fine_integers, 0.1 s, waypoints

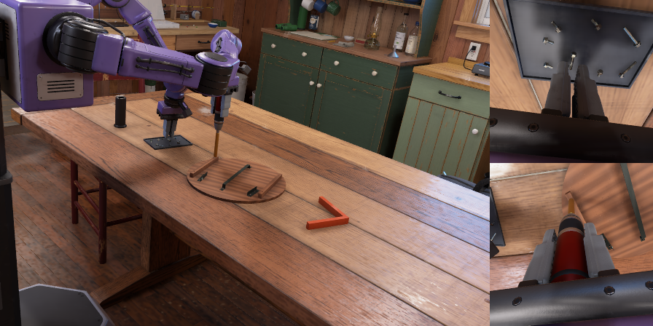R 566 -118 183, 0 0 -100, 16 -99 0, 31. L 534 121 30, 4 20 -98, -99 17 0, 10. Base. Camera -372 -1288 639, 62 68 -38, 76 -63 12
56590,-11831,18287,31292,2453,53,3096,53411,12101,2957,-19160,22771,1986,978,0,0,0

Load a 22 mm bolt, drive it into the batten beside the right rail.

56587,-11887,17825,31308,2469,25,0,53442,12170,2961,-19186,22806,1970,989,2,0,-1
